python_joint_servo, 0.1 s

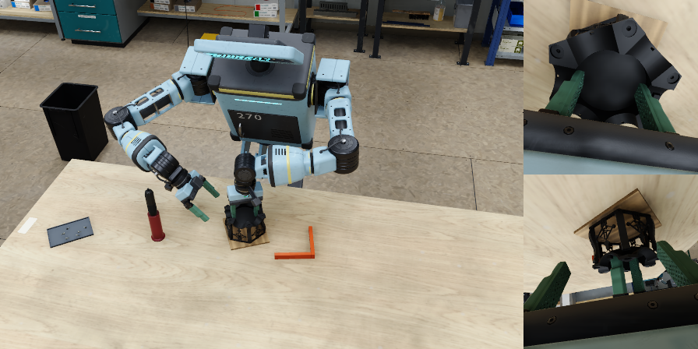R joints 101 47 -79 105 103 -57 -40, 500 -93 876, 0 67 -74, -100 0 0, 110. L joints 115 18 -94 96 -92 82 -75, 481 20 843, -4 -7 -100, 46 -89 4, 65. Torso joints 373. Base. Camera 1743 414 2098, -75 -20 -64, -23 97 -3
right.servo_j([1.768, 0.816, -1.376, 1.838, 1.800, -0.993, -0.706])
right.gripper.move(0.110)
left.servo_j([2.013, 0.315, -1.640, 1.674, -1.608, 1.428, -1.311])
left.gripper.move(0.065)
torso.move(0.373)
base.move(0.000, 0.000, 0.000)

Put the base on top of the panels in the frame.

right.servo_j([1.768, 0.817, -1.377, 1.839, 1.800, -0.994, -0.705])
left.servo_j([2.019, 0.308, -1.644, 1.676, -1.611, 1.436, -1.302])
left.gripper.move(0.090)
